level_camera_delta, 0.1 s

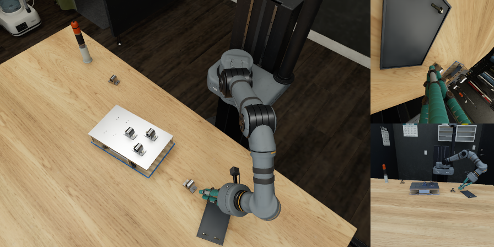R 73 1034 396, -51 76 41, -69 -7 -72, 12. Base. Camera 1080, 0 83 56, 100 0 0

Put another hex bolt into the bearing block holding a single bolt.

R490500509519478487498 B500500500
